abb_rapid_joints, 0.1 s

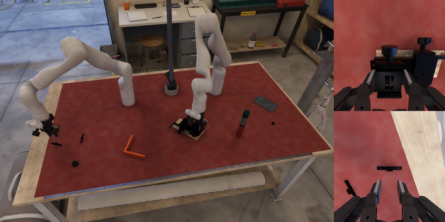R joints -37 46 34 85 -29 57 55, 359 -779 94, 0 0 -100, -39 -92 0, 32. L joints 52 38 26 101 -22 46 31, 441 65 90, 0 0 -100, -72 -70 0, 51. Camera 1264 -256 1093, -69 12 -71, 17 98 0
T_ROB_R: MoveAbsJ [-37.3,46.3,33.7,85.1,-28.5,57.2,55.3], vmax, fine, tool0;
T_ROB_R: g_MoveTo 32.0;
T_ROB_L: MoveAbsJ [51.8,37.6,26.2,101.4,-22.1,46.1,31.1], vmax, fine, tool0;
T_ROB_L: g_MoveTo 50.6;

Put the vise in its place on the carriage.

T_ROB_R: g_MoveTo 31.4;
T_ROB_L: MoveAbsJ [52.1,37.4,26.2,101.8,-22.1,45.6,31.1], vmax, fine, tool0;
T_ROB_L: g_MoveTo 40.8;
